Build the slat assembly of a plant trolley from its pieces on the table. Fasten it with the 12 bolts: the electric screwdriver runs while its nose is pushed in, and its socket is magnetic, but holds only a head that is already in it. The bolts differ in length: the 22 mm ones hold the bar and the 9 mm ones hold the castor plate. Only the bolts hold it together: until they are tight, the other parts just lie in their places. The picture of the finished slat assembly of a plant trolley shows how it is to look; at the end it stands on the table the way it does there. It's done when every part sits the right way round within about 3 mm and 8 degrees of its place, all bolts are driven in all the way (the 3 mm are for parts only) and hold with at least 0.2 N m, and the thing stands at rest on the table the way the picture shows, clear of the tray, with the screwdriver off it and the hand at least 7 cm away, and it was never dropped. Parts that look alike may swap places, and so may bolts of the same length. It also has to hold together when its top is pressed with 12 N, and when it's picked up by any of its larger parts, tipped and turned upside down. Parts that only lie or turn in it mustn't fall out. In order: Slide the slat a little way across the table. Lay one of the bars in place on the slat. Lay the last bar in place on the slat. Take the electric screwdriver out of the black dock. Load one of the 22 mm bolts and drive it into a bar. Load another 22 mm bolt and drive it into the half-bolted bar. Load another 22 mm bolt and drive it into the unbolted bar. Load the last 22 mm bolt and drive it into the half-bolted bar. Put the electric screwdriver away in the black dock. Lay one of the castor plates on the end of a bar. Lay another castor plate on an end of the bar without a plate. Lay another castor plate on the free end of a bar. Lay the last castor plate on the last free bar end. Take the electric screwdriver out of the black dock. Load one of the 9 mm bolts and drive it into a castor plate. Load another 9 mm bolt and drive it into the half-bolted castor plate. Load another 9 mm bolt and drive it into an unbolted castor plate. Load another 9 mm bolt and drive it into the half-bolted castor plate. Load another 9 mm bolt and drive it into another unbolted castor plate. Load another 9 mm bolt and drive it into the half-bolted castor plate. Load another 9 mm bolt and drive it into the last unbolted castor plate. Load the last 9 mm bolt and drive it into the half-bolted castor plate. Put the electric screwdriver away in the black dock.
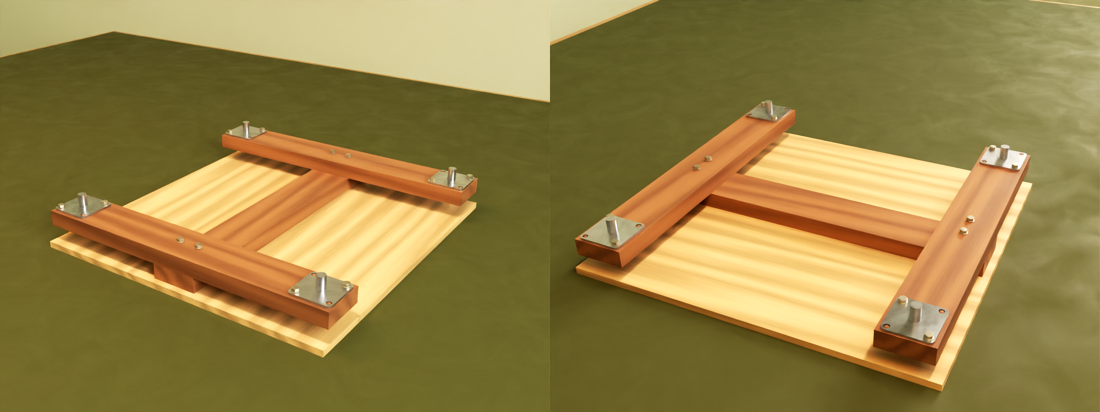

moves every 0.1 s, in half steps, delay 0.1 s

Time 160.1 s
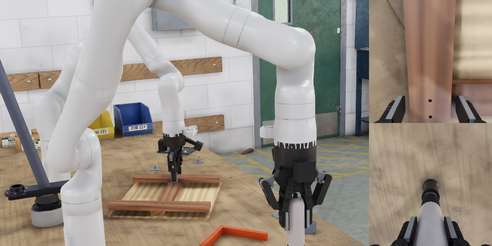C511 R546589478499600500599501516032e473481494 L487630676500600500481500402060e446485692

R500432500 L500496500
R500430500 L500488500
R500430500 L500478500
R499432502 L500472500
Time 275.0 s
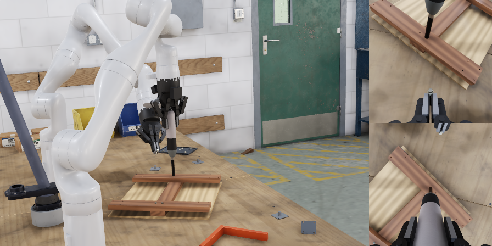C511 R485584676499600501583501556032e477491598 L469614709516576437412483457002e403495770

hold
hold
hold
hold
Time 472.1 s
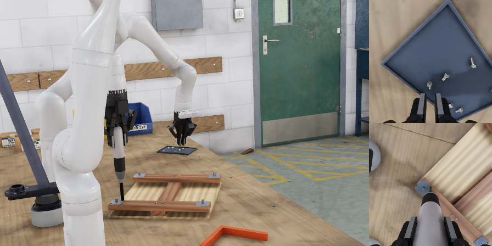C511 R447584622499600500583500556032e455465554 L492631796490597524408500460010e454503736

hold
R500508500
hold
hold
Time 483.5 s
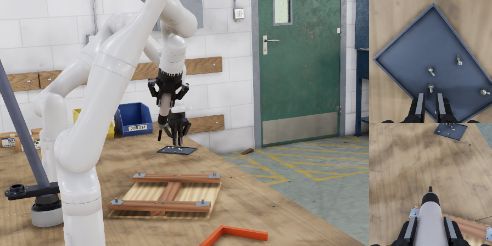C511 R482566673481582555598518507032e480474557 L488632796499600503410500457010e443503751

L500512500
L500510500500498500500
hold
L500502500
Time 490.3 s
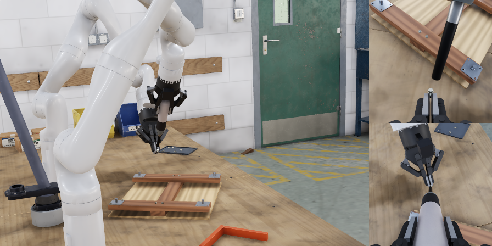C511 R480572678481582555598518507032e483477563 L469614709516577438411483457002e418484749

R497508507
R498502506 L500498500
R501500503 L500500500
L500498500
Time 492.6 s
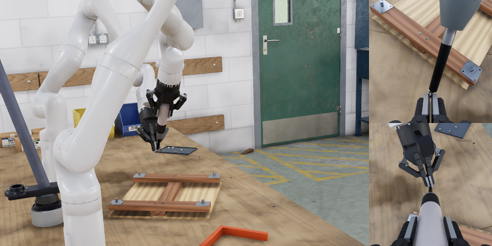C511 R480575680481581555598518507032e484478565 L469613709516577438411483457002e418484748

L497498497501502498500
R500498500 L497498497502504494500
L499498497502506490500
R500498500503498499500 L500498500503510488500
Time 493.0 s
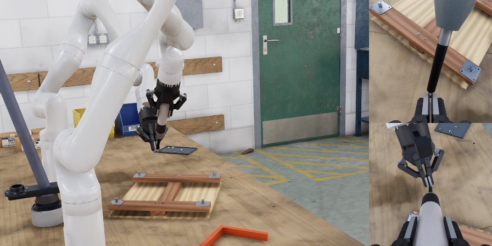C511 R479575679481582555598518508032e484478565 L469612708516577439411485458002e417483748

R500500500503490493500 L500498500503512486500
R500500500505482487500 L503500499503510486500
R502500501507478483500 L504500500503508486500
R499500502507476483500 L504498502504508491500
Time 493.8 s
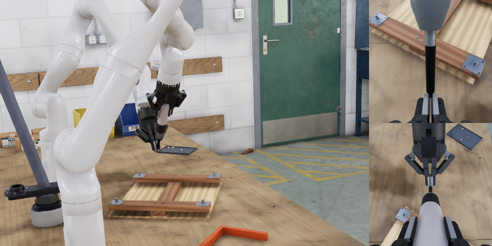C511 R480575679481581555594500533032e487480563 L469612708520577440405500468002e413483750

R500498500500502500500
R500498500499514508500
hold
R500498500499504502500
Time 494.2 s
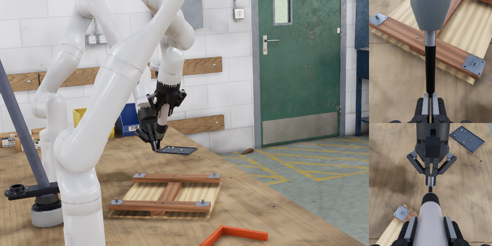C511 R480575679481581555594499534032e487480563 L469612708520577440405500467002e413483750

hold
hold
hold
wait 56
L500500500498500499514
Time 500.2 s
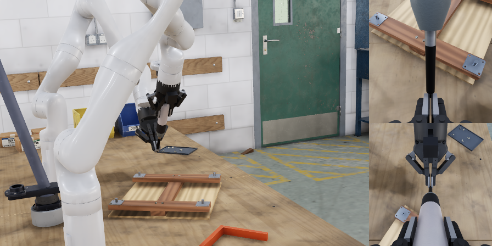C511 R480575679481581555594500533032e487480564 L469612708520577440405500467002e413483750

L500500500498500499506
L500500500500500500500
hold
hold
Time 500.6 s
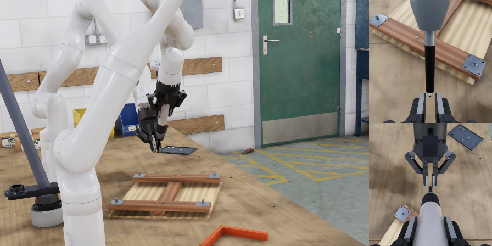C511 R480575679481582555594500533032e487479564 L470612708521577440405500467012e413483750

R501494498
R502490496
R504484491 L498498506
R506480485 L495496511
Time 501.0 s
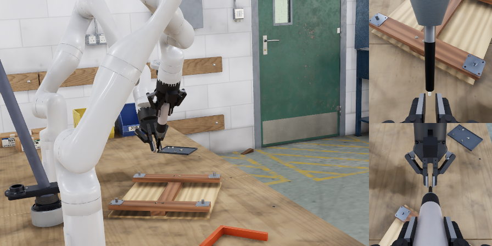C511 R480573679481582555594500533032e486479562 L469612708520577440405500468012e413483750

R513484473496498498500 L493492521
R519494460493496495500 L494490526
R525496443488494493500 L501496539505496504500
R530496428484494491500 L510504549509492510503
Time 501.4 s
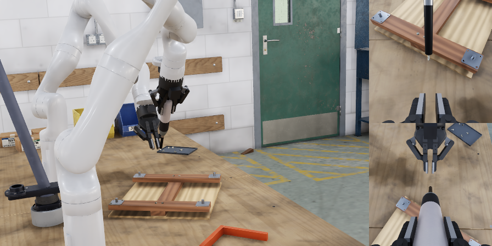C511 R483571670483585550593498536032e484477558 L468611714520578441406499466012e411482750

R537494420482492491500 L518510568513486516503
R539496416480492490500 L521512585518482520503
R539496416480492490500 L527514593521480522495
R537496416480492490500 L528514596521480522500
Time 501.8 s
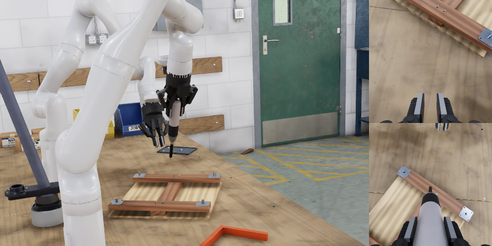C511 R491570653487592536591496541032e480473551 L473613731516587453411492454011e417482746

R539498415480492490500 L527514598522478520500
R540498413480490490500 L528512600523478518500
R540500413480490492500 L529512598523478518500
R538498412478492491500 L528514600525476519500e553520481
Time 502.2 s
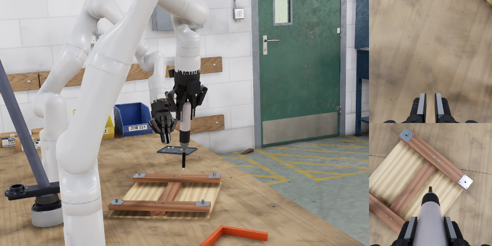C511 R500570634492597522588496548032e476471547 L479616753510595469422488439010e426485744

R540496413478492491500 L527514598525476517500
R539498415480490492500 L527514598524476514500
R538502418479492493500 L526514599525476513500
R534508428481492494500 L524516599525476513500
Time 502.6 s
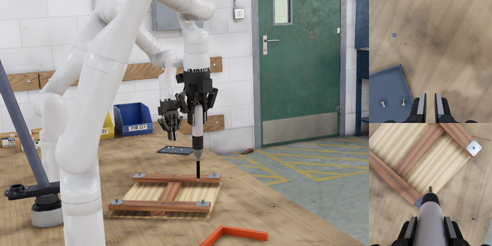C511 R507570618497600508585498553032e474470544 L484618772503599485434491425010e434489742

R524520452487494495500 L523530587524480510500
R510530476 L520546571520484508500
R500530496 L513554542513490505500
R500524500 L506550518506496500500
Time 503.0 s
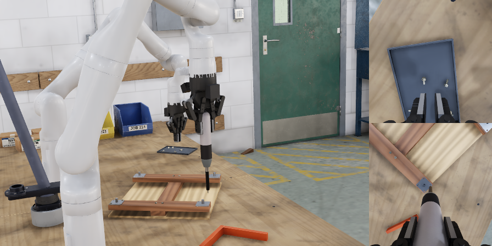C511 R511576609500600501583500556032e474470544 L489627789497600500446499416010e447500743

R499516502 L502532505e515514500
R500510500 L500512500
R500504500
hold
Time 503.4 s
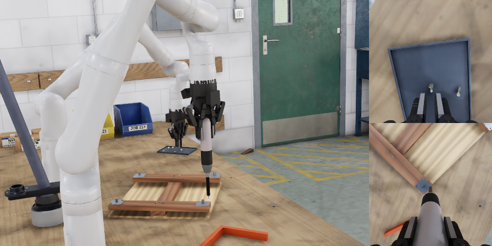C511 R511579610500600501583500556032e476471544 L489631790497600502446500416010e449502743

hold
hold
hold
hold
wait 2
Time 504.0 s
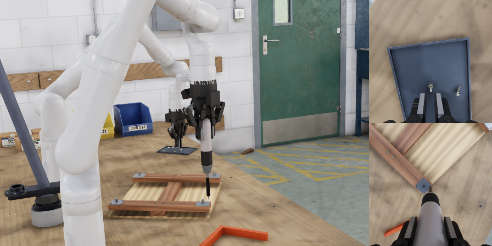C511 R511579610499600501583500556032e476471544 L489631790497600502446500416010e449502743

hold
hold
hold
hold
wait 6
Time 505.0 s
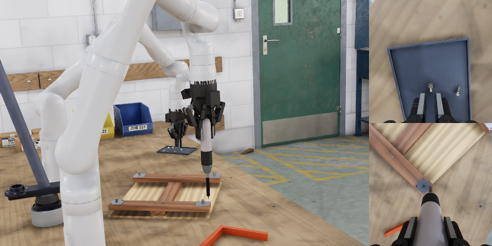C511 R511579610499600501583500556032e476471544 L489631790497600502446500416010e449502743

hold
hold
hold
hold
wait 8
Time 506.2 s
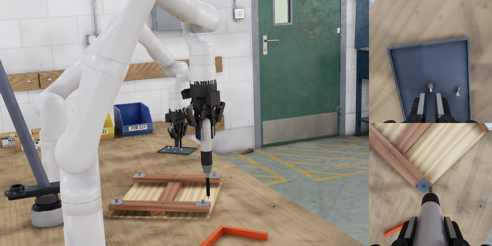C511 R511579610499600501583500556032e476471544 L489631790497600502446500416010e449502743

hold
hold
hold
hold
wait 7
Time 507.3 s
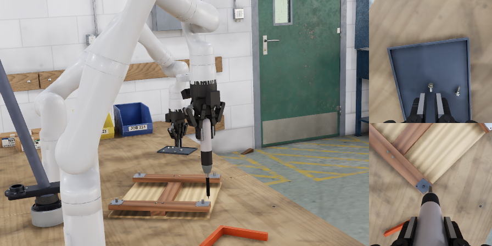C511 R511579610499600501583500556032e476471544 L489631790497600502446500416010e449502743

hold
hold
hold
hold
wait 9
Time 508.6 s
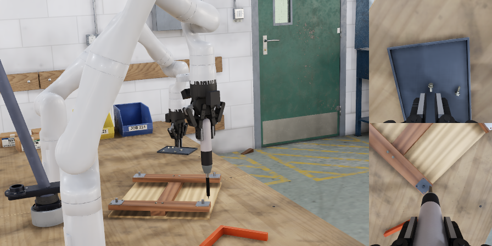C511 R511579610499600501583500556032e476471544 L489631790497600502446500416010e449502743

hold
hold
hold
hold
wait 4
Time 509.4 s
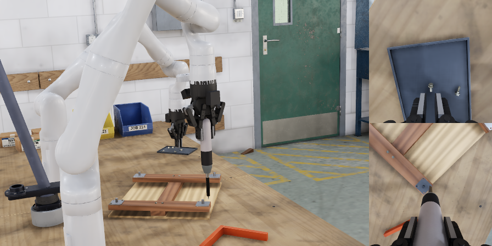C511 R511579610499600501583500556032e476471544 L489631790497600502446500416010e449502743

hold
R500500500 L500502500500498500500
R498504499 L501506498500496500500
R498508499 L501512498
R500506500 L501514498
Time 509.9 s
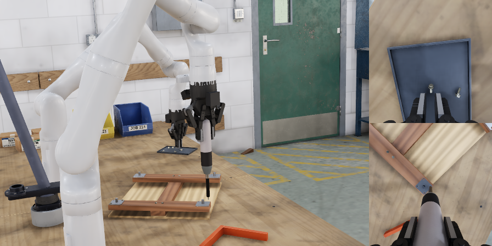C511 R511580609499600501583500556032e476471544 L489632790497600502448500415010e449503743

R499502502 L500512500
R500502500 L500508500
R500502500 L500506500
R500502500
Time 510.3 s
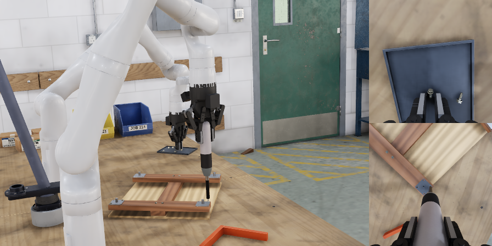C511 R511581609500600501583500556032e476471544 L489634790497600502448500415010e450504743

R500500500 L500502500500498500495
R500500500 L500502500500498500495
R500500500 L500502500500500500490
hold
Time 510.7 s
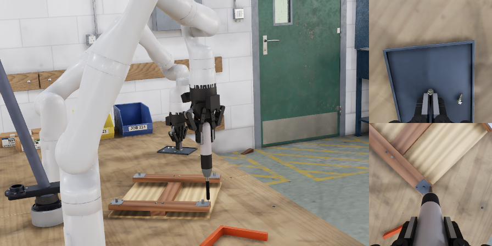C511 R511581610499600501583500556032e477471544 L489634790497600502448500414002e450504743

hold
hold
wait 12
R500500500 L498484499
R498504499 L497462497
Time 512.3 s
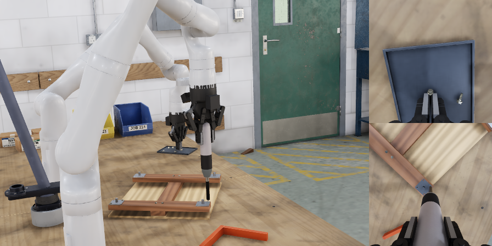C511 R511581610499600501583500556032e477471544 L489634790497600502448500414002e450504744

R498506499 L498442480494504498500
R499506497 L489442454486510497500
R498506499 L479456431481514494500
L477470415477516493500
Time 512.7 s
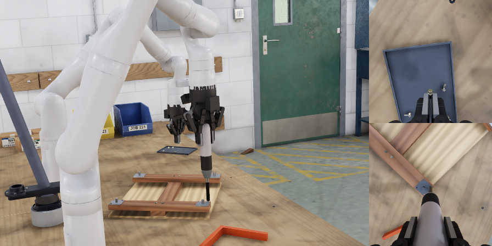C511 R510582609500600501583500556032e476471545 L488624785499600497445497416002e445497742

R498506499 L473482407475518492500
L472484406474518489500
R501506498 L471482408474518489500
L472482406474516489500
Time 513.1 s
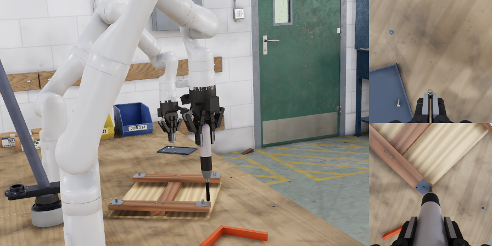C511 R510582609500600501583499556032e476471545 L481619763504597478433487427002e432488742

L474482405475516487500e461480506
R498506499 L475482408476516486500
L475484408474516485500
L472484411474516485500
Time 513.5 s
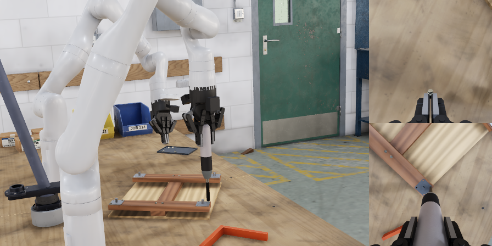C511 R510583609500600501583500556032e476471545 L475615743509591461423482439002e423483744

L473484409476516484500
L476484406476516484500
L480492407478514485500
R498508499 L485500416481510488500
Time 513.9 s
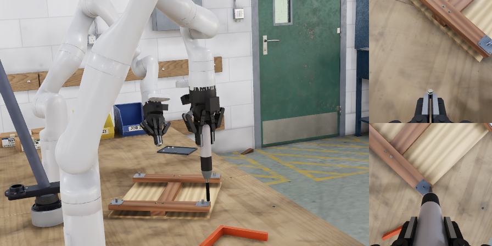C511 R510583609500600501583500556032e477471545 L470611723514582444414482452002e417482747

L493510432488506493500e506510511
L504518454495502496500
L506514474
R501506498
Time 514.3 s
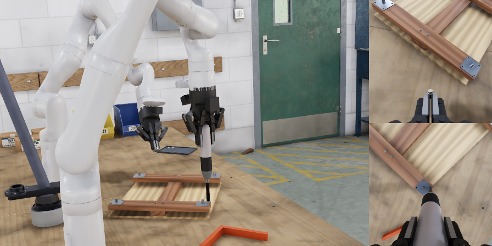C511 R510583609500600501583499556032e477471545 L469613710515577438412483457002e418484749

L500500500500500500500
hold
R498506499
hold
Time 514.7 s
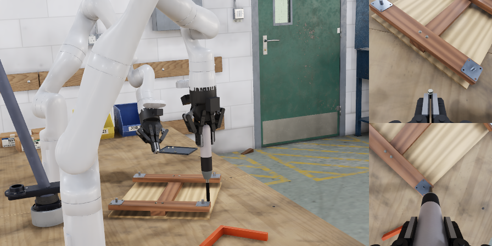C511 R511583609500600501583500556032e477471545 L469614709516577438411483457002e418484749

R498508499
hold
hold
hold
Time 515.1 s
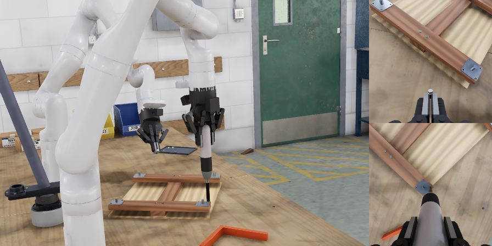C511 R510583609500600501583500556032e477471545 L469614709516577438411483457002e418484749

hold
hold
hold
hold
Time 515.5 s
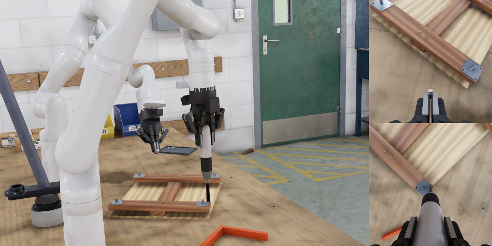C511 R510583609500600501583500556032e477471545 L469614709516577438411483457002e418484749

hold
hold
hold
hold
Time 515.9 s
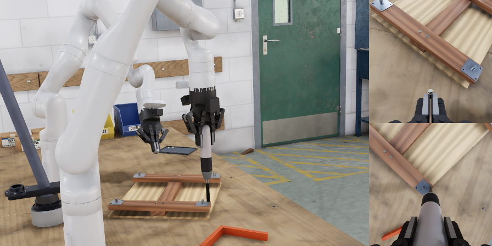C511 R510583609500600501583500556032e477471545 L469614709516577438411483457002e418484749

hold
R499508497
hold
hold
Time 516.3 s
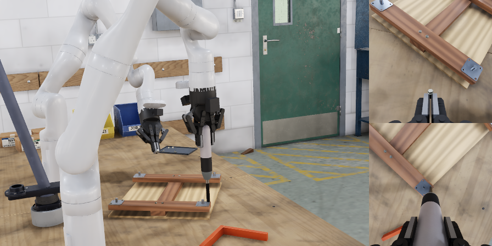C511 R510583609500600501583500556032e477471545 L469614709516577438411483457002e418484749

hold
hold
hold
hold
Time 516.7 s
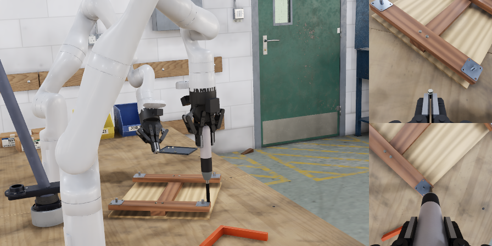C511 R510583609500600501583499556032e477471545 L469614709516577438411483457002e418484749

R499508497
hold
hold
hold
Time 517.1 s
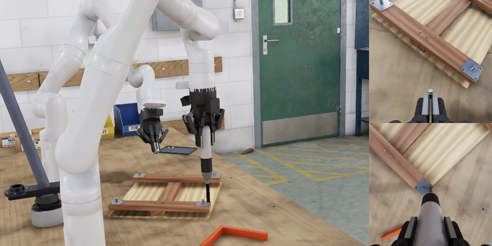C511 R510584609500600501583499556032e477471545 L469614709516577438411483457002e418484749

hold
R498508499
hold
hold
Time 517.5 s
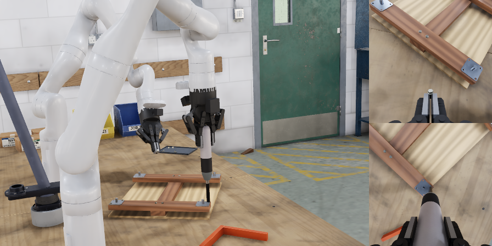C511 R510584609500600501583499556032e477471545 L469614709516577438411483457002e418484749

hold
R499508497
hold
hold
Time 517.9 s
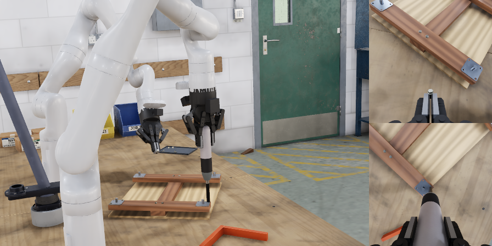C511 R510584609500600501583500556032e477471545 L469614709516577438411483457002e418484749

hold
hold
hold
hold
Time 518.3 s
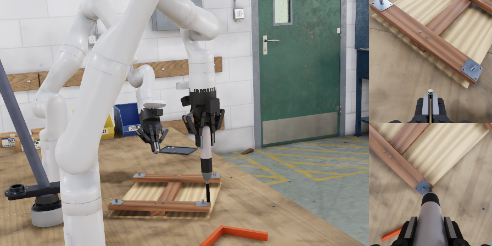C511 R510584609500600501583500556032e477471545 L469614709516577438411483457002e418484749

hold
hold
hold
hold
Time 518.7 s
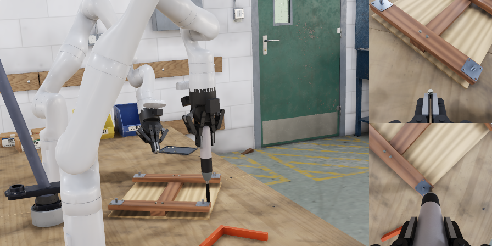C511 R510584609500600501583500556032e477471545 L469614709516577438411483457002e418484749

hold
hold
hold
hold
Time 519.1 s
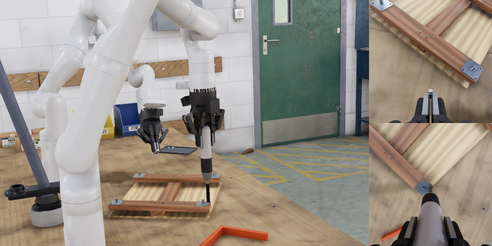C511 R510584609500600501583500556032e477471545 L469614709516577438411483457002e418484749

hold
hold
hold
hold
